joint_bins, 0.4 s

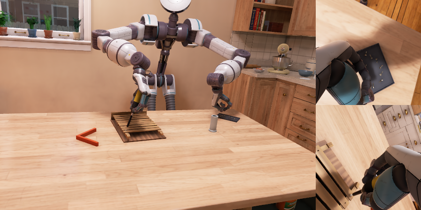R joints 96 53 -86 81 50 -55 14, 871 -443 153, 3 -43 -90, 95 29 -10, 20, tips 22 39 153, 34 78 154, 9 80 154. L joints 91 30 -91 85 66 -103 -72, 696 229 76, 27 78 -57, 60 32 73, 0, tips 24 -49 133, 28 -65 135, 9 -56 78. Torso joints 490. Base. Camera 2050 -702 539, -91 30 -29, 29 96 8

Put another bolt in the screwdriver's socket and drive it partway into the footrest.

137 122 135 136 134 107 142 12 128 128 128 128 128 128 128 128 128 131 124 118 139 93 130 176 0 128 128 128 128 128 128 128 128 128 128 128 128 128
